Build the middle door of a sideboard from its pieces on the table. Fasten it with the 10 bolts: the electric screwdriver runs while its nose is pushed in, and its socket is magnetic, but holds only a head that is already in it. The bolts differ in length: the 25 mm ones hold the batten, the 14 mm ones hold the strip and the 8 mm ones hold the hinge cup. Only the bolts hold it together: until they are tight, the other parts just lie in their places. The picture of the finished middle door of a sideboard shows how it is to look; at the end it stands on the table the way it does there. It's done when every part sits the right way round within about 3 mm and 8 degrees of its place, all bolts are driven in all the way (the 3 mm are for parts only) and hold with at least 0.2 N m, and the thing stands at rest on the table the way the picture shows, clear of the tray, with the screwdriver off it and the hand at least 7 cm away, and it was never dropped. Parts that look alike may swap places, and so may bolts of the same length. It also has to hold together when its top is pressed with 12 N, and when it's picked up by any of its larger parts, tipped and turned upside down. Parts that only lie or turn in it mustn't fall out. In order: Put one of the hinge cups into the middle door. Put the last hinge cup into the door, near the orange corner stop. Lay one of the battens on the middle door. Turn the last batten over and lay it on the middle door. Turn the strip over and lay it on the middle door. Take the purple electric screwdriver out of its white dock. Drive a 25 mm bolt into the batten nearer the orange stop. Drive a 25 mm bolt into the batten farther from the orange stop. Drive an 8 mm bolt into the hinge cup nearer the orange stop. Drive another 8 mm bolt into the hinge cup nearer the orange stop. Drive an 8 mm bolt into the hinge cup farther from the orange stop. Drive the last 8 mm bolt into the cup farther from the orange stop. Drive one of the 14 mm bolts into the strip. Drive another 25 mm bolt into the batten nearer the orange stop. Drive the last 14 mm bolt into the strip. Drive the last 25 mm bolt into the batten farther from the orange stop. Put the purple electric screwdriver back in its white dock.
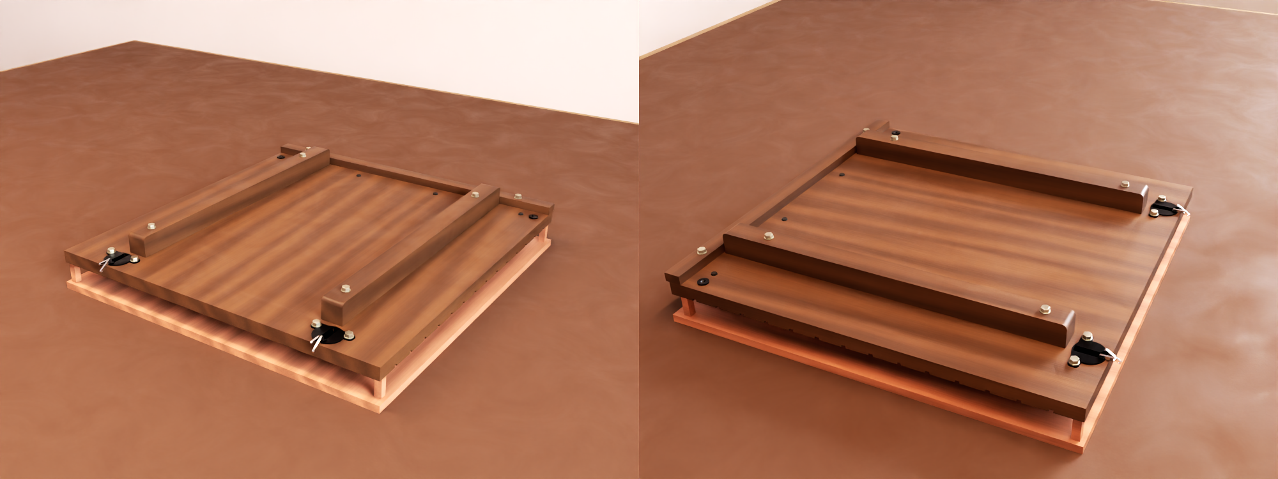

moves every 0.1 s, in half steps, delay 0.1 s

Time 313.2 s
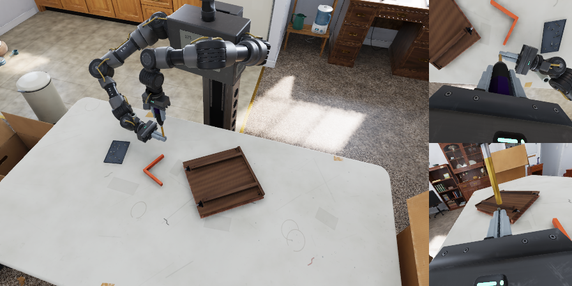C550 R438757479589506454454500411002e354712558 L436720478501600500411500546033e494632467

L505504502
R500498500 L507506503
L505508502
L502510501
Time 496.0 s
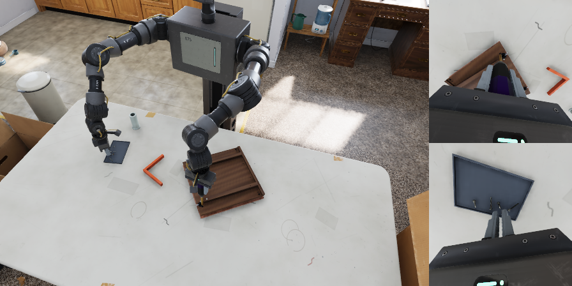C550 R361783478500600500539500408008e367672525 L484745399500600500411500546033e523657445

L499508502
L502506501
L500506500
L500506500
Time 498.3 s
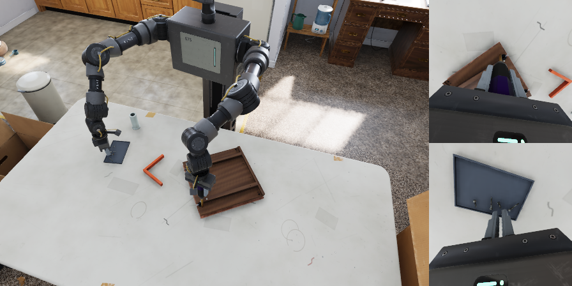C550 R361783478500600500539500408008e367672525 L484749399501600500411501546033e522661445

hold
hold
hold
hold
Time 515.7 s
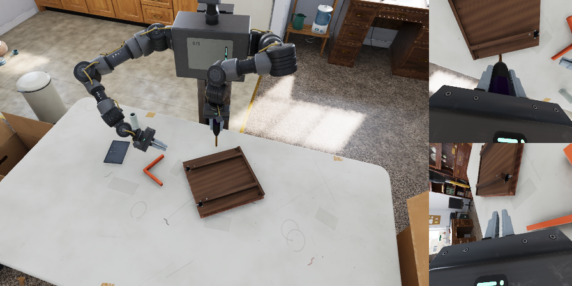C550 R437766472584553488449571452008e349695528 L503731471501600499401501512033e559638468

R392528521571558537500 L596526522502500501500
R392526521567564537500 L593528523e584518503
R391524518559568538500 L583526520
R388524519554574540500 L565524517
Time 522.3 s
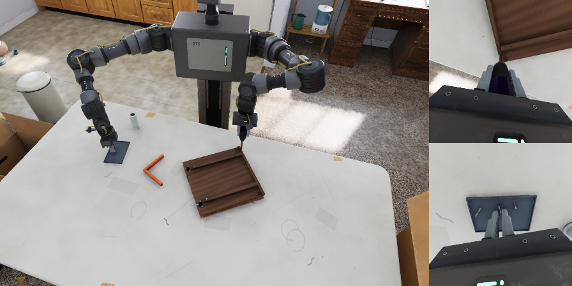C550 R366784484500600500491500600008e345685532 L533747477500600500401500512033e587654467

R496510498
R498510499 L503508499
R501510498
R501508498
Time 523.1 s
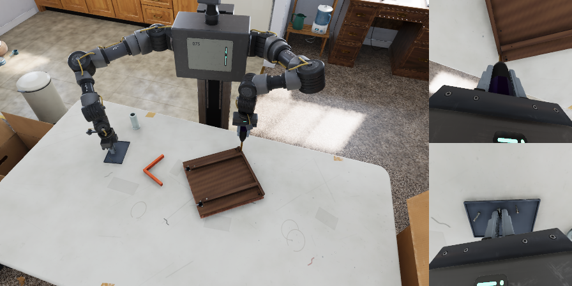C550 R365788484500600500491500600008e345686531 L533748477500600500401500512033e587655467

R500500500
hold
hold
hold
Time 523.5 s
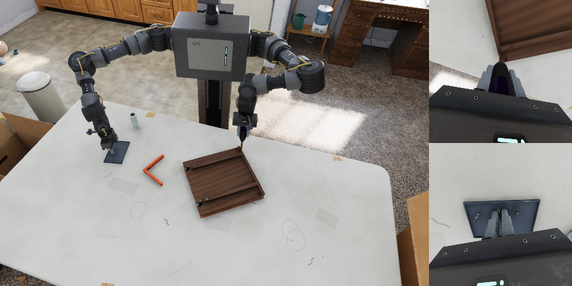C550 R365788484500600500491500600008e345687531 L533748477500600500401500512033e587655467

hold
hold
R503500499500500500497
hold
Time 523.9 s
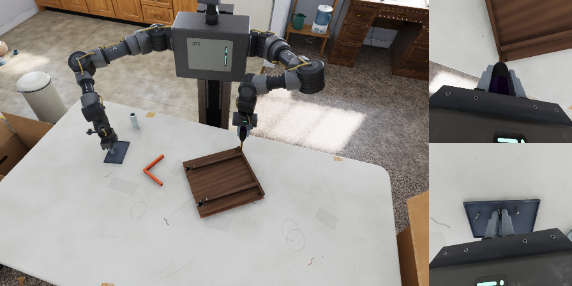C550 R365788484500600500491500600008e345687531 L533748477500600500401500512033e587655467

L502508501
hold
hold
R500500500500500500497
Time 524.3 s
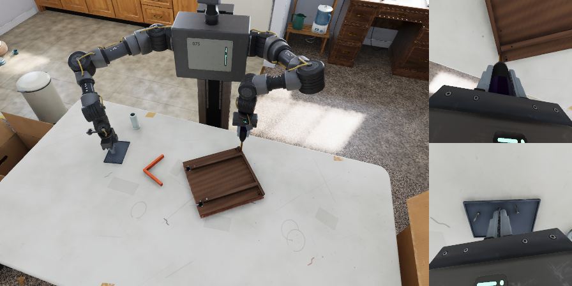C550 R365788484500600500491500600003e345687531 L533748477500600500401500512033e587655467

L501508498
hold
R500500500500500500506
hold
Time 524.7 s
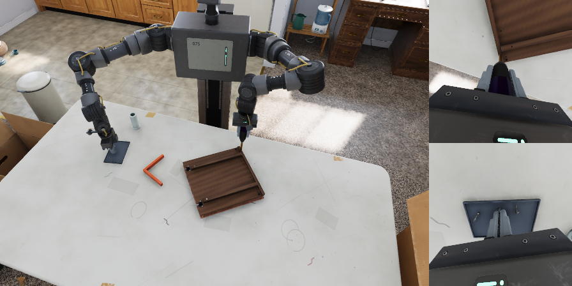C550 R365788484500600500491500600002e345687531 L533749477500600500401500512033e587655467

L502508501
R501500498
hold
hold
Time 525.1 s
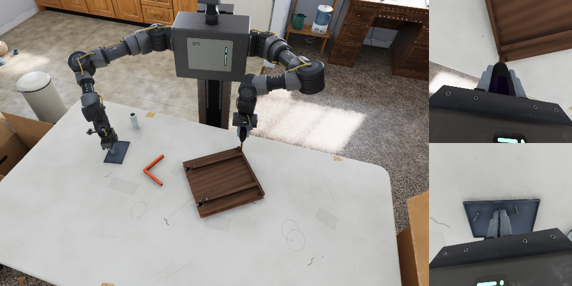C550 R365788484500600500491500600002e345687531 L533749477500600500401500512033e587656467

L500508500
hold
hold
hold
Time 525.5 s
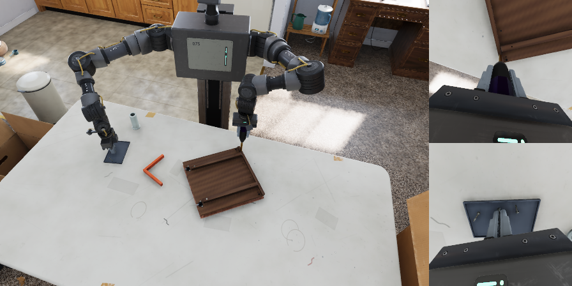C550 R365788484500600500491500600002e345687531 L533749477500600500401500512033e587656467

hold
hold
hold
hold
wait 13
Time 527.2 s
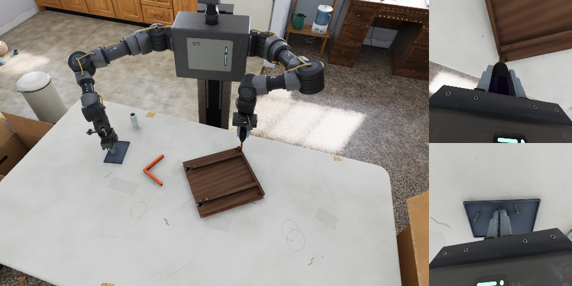C550 R365788484500600500491500600002e345687531 L533749477500600500401500512033e587656467

hold
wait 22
R500492500 L501506498
R500480500 L501504498
R501462498 L502496501
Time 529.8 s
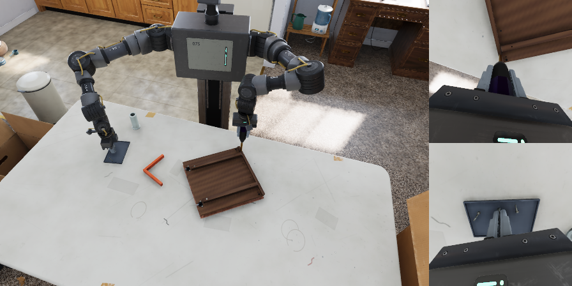C550 R365787484500600500491500600002e345686531 L533749477500600500401500512033e587656467

R501446498 L502488501
R512436497500492496500 L502472501e500464509
R527432495498482490500 L500448500e497434516
R547444493495466482500 L487432499
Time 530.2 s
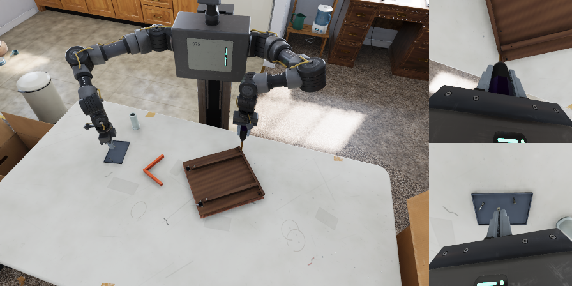C550 R367776483502600500487501599002e344682534 L533745477500600500401500512033e587653467

R565464492491450476500 L473432496
R587480487486436469500 L450440488
R603490481479426464500 L430452481e437460502
R608494479474424462500 L417466480
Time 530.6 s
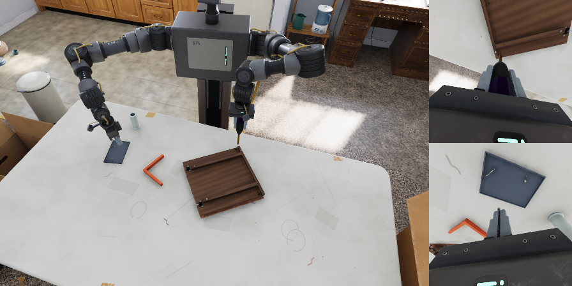C550 R382768481521598496452514587002e343679535 L526732475500600500401500512033e583640470

R606492480468426463500 L412472482
R605490482464430464500e504512491 L409474483
R609490484458430463500 L405474481e411484501
R611488483450432464500e508526488 L404474480
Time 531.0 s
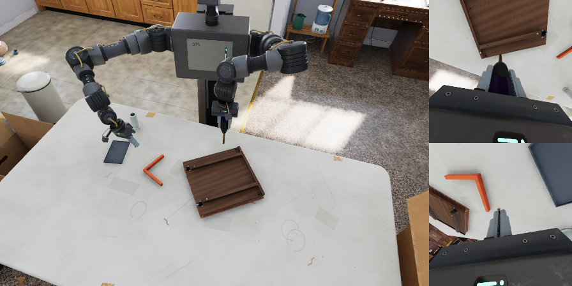C550 R405767477549587493424546545002e344682533 L507726471500600500401500512033e566636469

R609488482444434463500 L402472479
R606492485441440466500 L404476480
R603488481438446467500 L404476478
R603486481435452468500 L420486483
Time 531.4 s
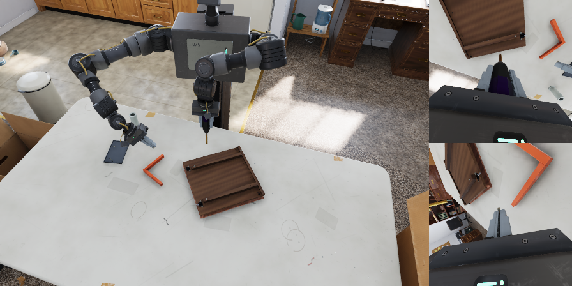C550 R427764474572569490431571485002e346688530 L486721466501600500401501512033e547633471

R606484480430454466500 L439494485
R605486482427460467500 L463500490
R602486483426466469500e536552470 L482506496
R601486482423472471500
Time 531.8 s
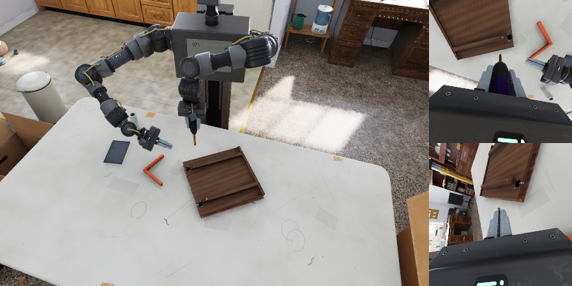C550 R449761470589544488461562432002e351698524 L474720464500600500401500512033e534634474

R604486484419476470500 L500502500
R595488484423482471500
R582488485432486475500
R560492488447492480500
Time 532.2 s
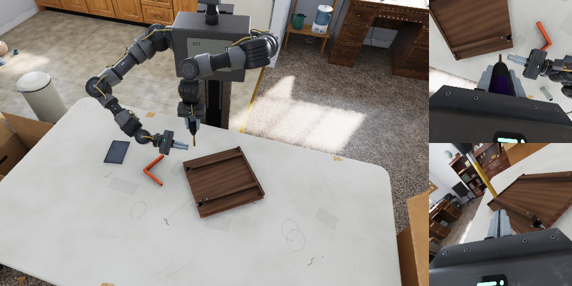C550 R469758466598517487484521404002e361710518 L474721464500600500401500512033e533635473

R541496492465496486500
R523498497482500492500
R509498500493500497500
hold
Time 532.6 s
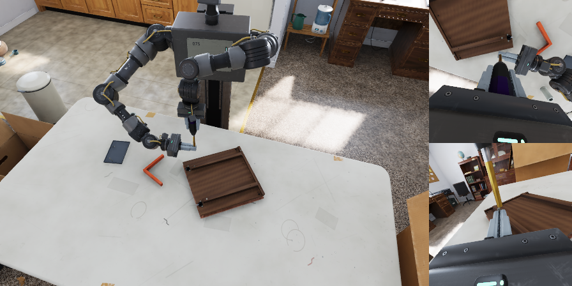C550 R477757465599506488487501401002e368718515 L474721464500600500401500512033e533635473

hold
hold
R502500501
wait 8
L504498502
L505498502
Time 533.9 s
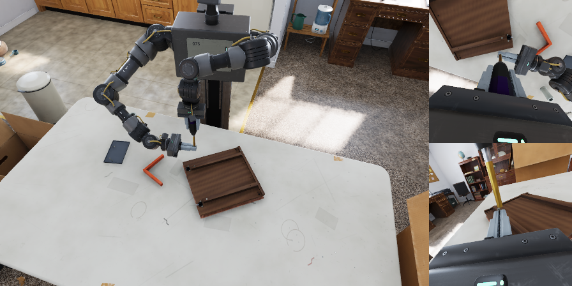C550 R477757465599506488488500401002e368718514 L474721464500600500401500512033e533635473

L507498503
L508500506
L506504505
L505506502
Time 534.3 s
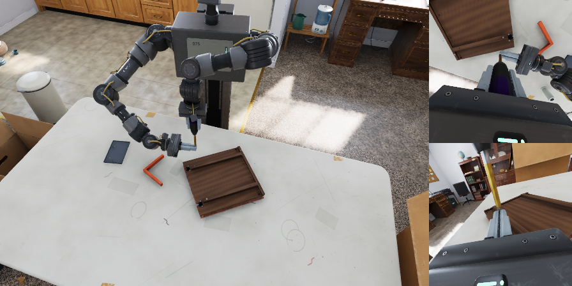C550 R477757465599506488488500401002e368718514 L476722464500600500401500512033e534635473

L502508501
L502510501
L500510500
L502512501
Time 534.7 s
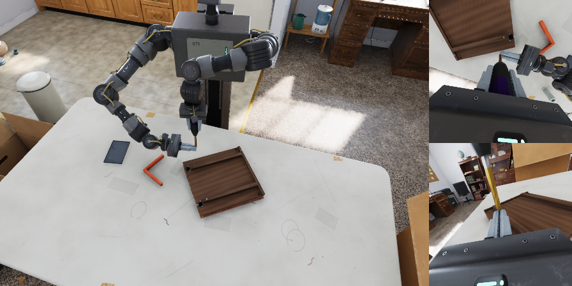C550 R477758465599506488488500401002e368718515 L476723464500600500401500512033e535636472

L501512503
R502492501498500499506 L501510503
L502508501
L500506500
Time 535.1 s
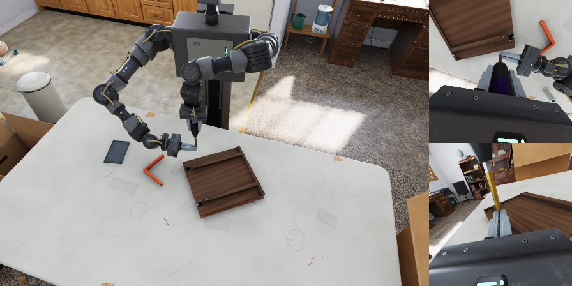C550 R477758465599507487487500401002e368718514 L476725465500600500401500512033e535637472

R500496500501500498506 L500506500
R500494500501500498506 L502506501
R500494500499498497500
L502502501
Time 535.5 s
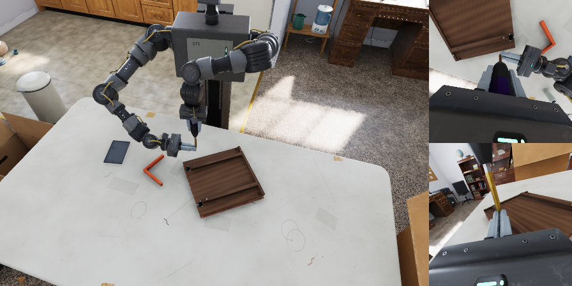C550 R476758465599507487487500401003e368717514 L476725464500600500401500512033e534637472

L499500502
L499496502
L499494502
L502494501
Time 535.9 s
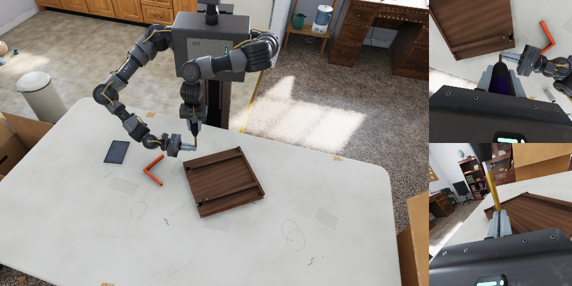C550 R477757465599506488488500401002e368718514 L476724465500600500401500512033e534637472

R502498501500500500506
R500500500500500500490
R499500502
hold
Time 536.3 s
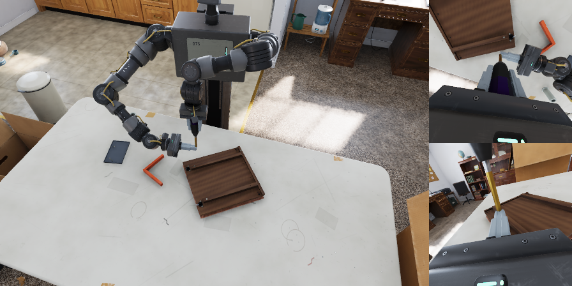C550 R477757465599506488488500401000e368718514 L476724464500600500401500512033e535636472

hold
hold
hold
hold
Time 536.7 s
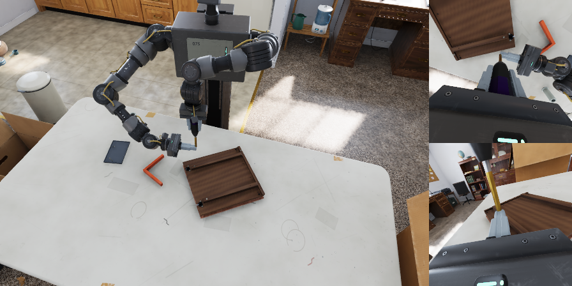C550 R477757465599506488488500401000e368718514 L476724465500600500401500512033e535636472

hold
L500498500
hold
hold
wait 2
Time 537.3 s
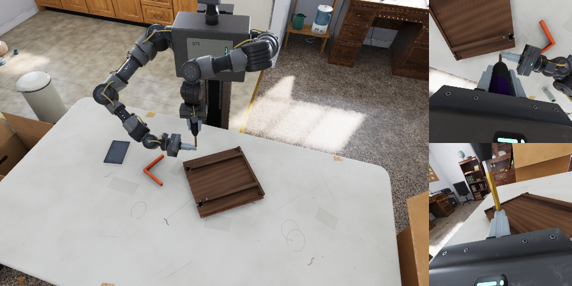C550 R477757465599506488488500401000e368718514 L476724465500600500401500512033e535636472

hold
hold
hold
hold
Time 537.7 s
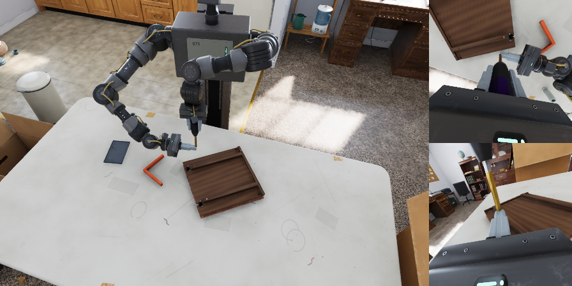C550 R477757465599506488488500401000e368718514 L476724465500600500401500512033e535636472

hold
hold
hold
hold
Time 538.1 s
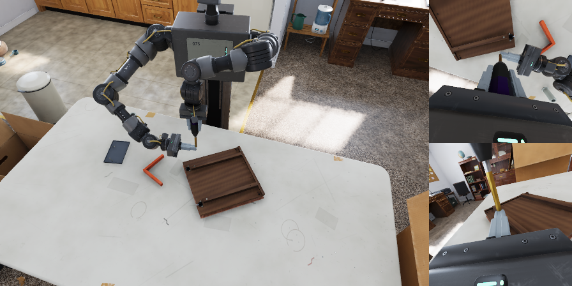C550 R477757465599506488488500401000e368718514 L476724465500600501401500512033e535636472

hold
hold
hold
hold
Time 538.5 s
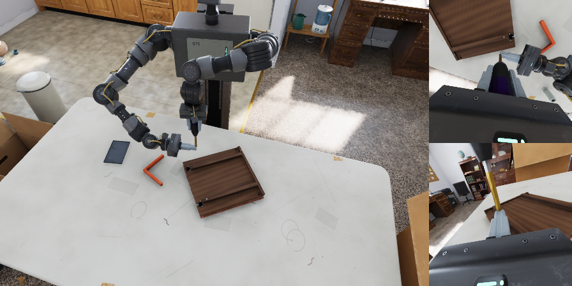C550 R477757465599506488488500401000e368718514 L476724465500600501401500512033e535636472

hold
R500500500500500500514
hold
hold
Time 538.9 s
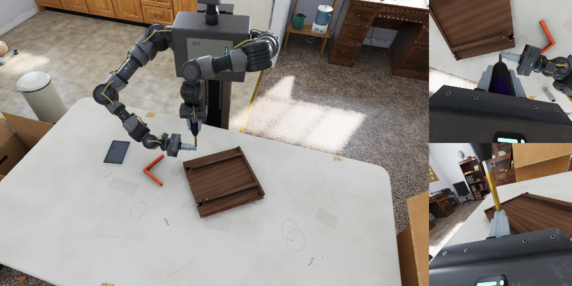C550 R477757465599506488488500401000e368718514 L476724464500600500401500512033e535636472

hold
hold
hold
hold
hold
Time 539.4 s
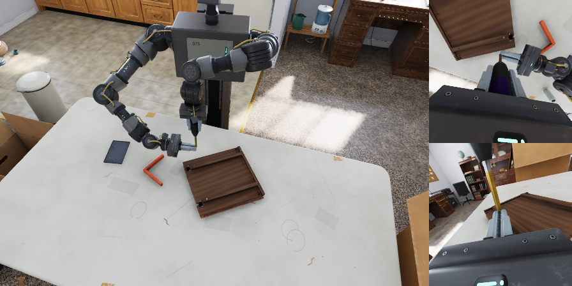C550 R477757465599506488488500401012e368718514 L476724464500600500401500512033e535636472

hold
hold
hold
R499500502
R492500503
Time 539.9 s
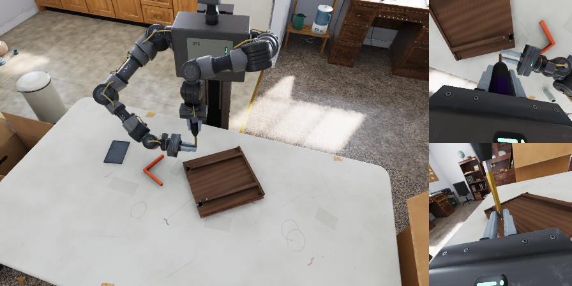C550 R477757465599506488488500401014e368718514 L476724464500600500401500512033e535636472

R480500506499500502500 L502496501
R461502508501500507497 L508496502
R444506512501500516507 L521498503e518492499
R428514518504500526500 L541502506
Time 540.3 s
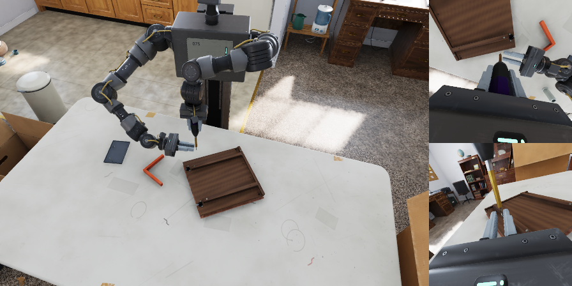C550 R472757466599508488488500401014e365716516 L477724464500600500401500512033e535636472

R415520523505500537500 L565506508
R403524524505500546500e451414521 L582512509
R399526524506498549500 L588518510
R394528524507498552500 L593520512
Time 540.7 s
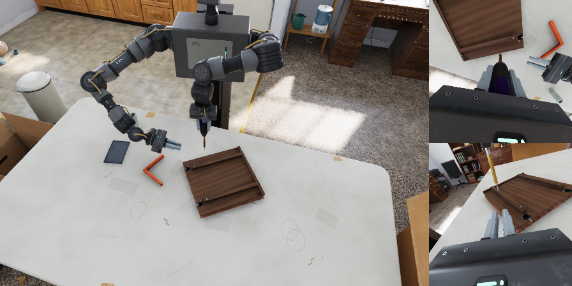C550 R455761470594532488487500401011e355702521 L488726466500600500401500512033e547636470

R395528527507498552500 L595522513
R395524527505500551500 L596522511e587510498
R397524528506500549500 L596524511
R395524527506498549500 L585522511
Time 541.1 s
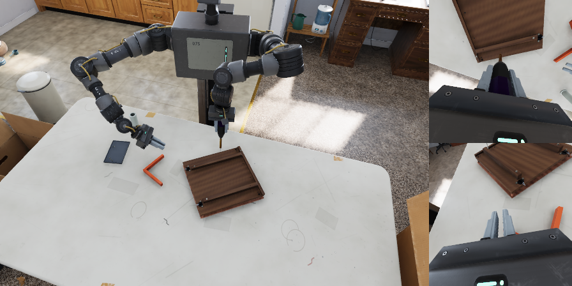C550 R433767475577564490487499401011e348688526 L508731468500600500401500512033e565638468

R393522528508498550500 L568522509
R391522527507498552500e494456504 L546518506
R387522525507500552500 L525514503e521508503
R390520524507500552500 L510506502
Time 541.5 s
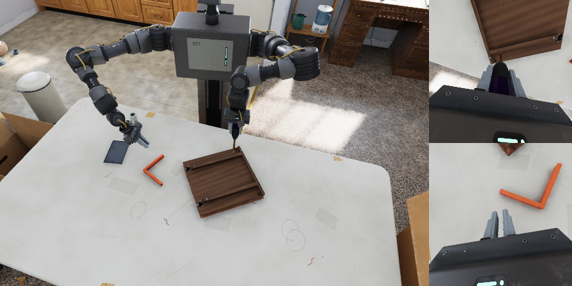C550 R411772481550586493488499401011e345679530 L523736470500600500401500512033e579642469

R393518522506498549500 L502500501
R393522526506498549500
R390518524506500549500e502506496
R389518526507500552500
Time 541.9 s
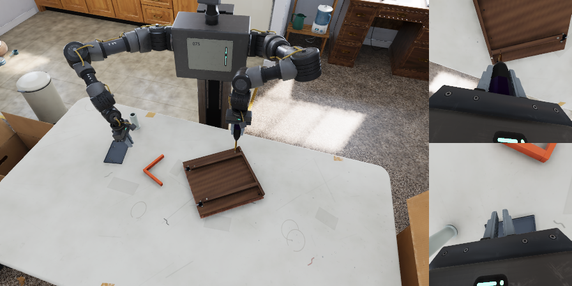C550 R388776486518598497489499401011e345673529 L524737470500600500401500512033e580643468

R392518525508500550500
R407516521506498545500
R426518517504498535500
R453518511503500523500
